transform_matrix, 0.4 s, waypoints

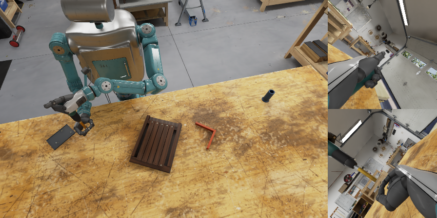R 552 -104 215, 63 76 19, 77 -64 2, 0, tips 18 39 106, 19 51 108, 7 44 70. L 543 -177 450, -6 -99 8, -100 6 -4, 0, tips 65 -95 80, 22 -33 67, 5 -29 64. Base. Camera 965 223 961, -54 6 -84, 14 99 -3
right matrix: -0.139 0.767 0.627 0.552 -0.134 -0.642 0.755 -0.104 0.981 0.021 0.192 0.215; gripper: 0.000; thumb: 0.018 0.039 0.106; index: 0.019 0.051 0.108; middle: 0.007 0.044 0.070
left matrix: -0.030 -0.998 -0.061 0.543 0.084 0.058 -0.995 -0.177 0.996 -0.035 0.082 0.450; gripper: 0.000; thumb: 0.065 -0.095 0.080; index: 0.022 -0.033 0.067; middle: 0.005 -0.029 0.064
base: 0.000 0.000 0.000

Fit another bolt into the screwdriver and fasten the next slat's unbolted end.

right matrix: -0.152 0.765 0.626 0.552 -0.145 -0.644 0.751 -0.102 0.978 0.024 0.209 0.221; thumb: 0.018 0.040 0.105; index: 0.019 0.049 0.106
left matrix: -0.031 -0.998 -0.060 0.542 0.079 0.057 -0.995 -0.177 0.996 -0.035 0.077 0.449; thumb: 0.065 -0.096 0.080; index: 0.022 -0.036 0.062; middle: 0.005 -0.034 0.058
